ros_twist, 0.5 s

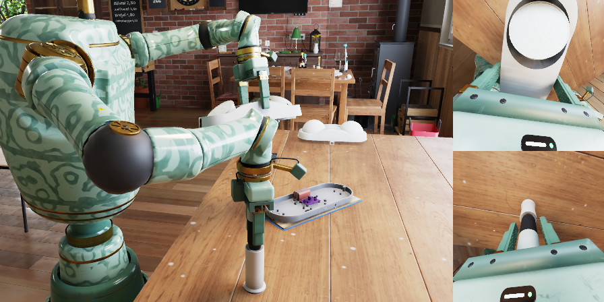R 439 -279 134, 0 0 -100, 14 -99 0, 46. L 471 63 319, 10 -25 -96, 39 -88 27, 103. Base. Camera 374 -967 542, 2 95 -32, 100 -2 -2

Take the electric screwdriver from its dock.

right_twist: {linear: {x: 0.001, y: 0.000, z: 0.000}, angular: {x: 0.00, y: 0.00, z: 0.00}}
right_gripper: {position: 0.000}
left_twist: {linear: {x: 0.000, y: 0.000, z: 0.000}, angular: {x: 0.00, y: 0.00, z: 0.00}}
left_gripper: {position: 0.093}
cmd_vel: {linear: {x: 0.000, y: 0.000}, angular: {z: 0.000}}
